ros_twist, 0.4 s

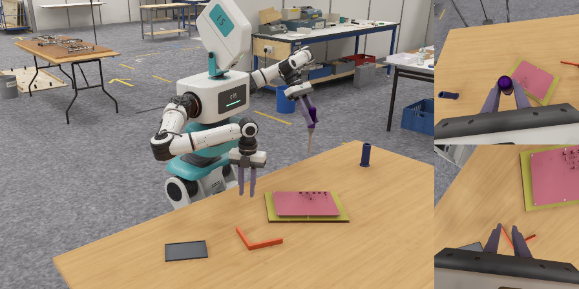R 430 -291 148, -1 0 -100, 94 35 -1, 29. L 469 134 316, 58 -10 -81, -17 -99 0, 32. Base. Camera 1243 -1445 925, -59 71 -38, 78 63 -2

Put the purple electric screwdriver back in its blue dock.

right_twist: {linear: {x: -0.006, y: -0.010, z: 0.001}, angular: {x: 0.00, y: -0.02, z: -0.02}}
right_gripper: {position: 0.029}
left_twist: {linear: {x: 0.003, y: -0.010, z: 0.000}, angular: {x: 0.01, y: 0.00, z: -0.01}}
left_gripper: {position: 0.000}
cmd_vel: {linear: {x: 0.041, y: 0.002}, angular: {z: 0.421}}
